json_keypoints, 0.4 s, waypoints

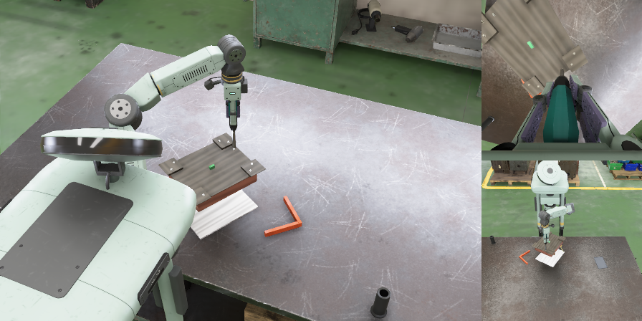R 734 -38 328, -1 -1 -100, 91 41 -1, 27. Base. Camera -530 -610 1448, 67 29 -69, 39 -92 -1
{"arm": {"points": [735.1, -37.6, 448.5, 712.4, -47.7, 328.8, 755.1, -28.7, 328.2]}, "base": [0.0, 0.0, 0.000]}

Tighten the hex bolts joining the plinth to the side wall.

{"arm": {"points": [734.5, -36.2, 443.4, 724.5, -40.8, 323.5, 742.8, -32.6, 323.3]}, "base": [-0.1, -0.1, 0.000]}
